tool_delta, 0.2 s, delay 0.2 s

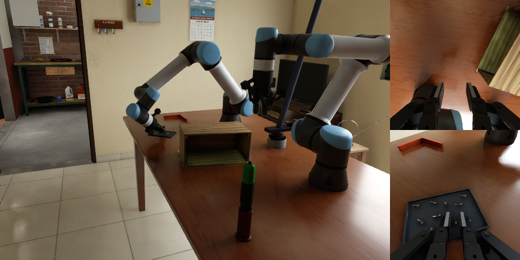R -186 525 1565, 43 60 68, 84 0 -54, 15. L 258 259 1065, 1 100 0, -50 0 87, 39. Camera 561, 1 31 95, 100 -2 0

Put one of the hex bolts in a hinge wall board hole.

R497500503500500500500 L500500500
